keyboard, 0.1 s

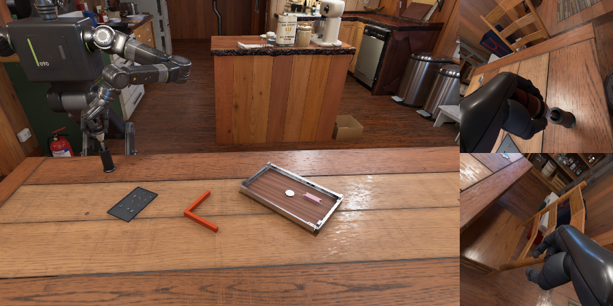R -1060 485 752, 0 100 -1, 5 -1 -100, 10, tips 15 29 124, 15 65 125, 6 43 74, -10 40 66, -21 39 60. L -493 482 892, 1 100 1, 84 -1 54, 27, tips 15 -25 124, 23 -67 125, 5 -67 125, -10 -43 56, -22 -42 51. Base. Camera 658, 0 54 84, 100 0 0

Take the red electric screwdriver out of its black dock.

R> x1 L> r15 x15
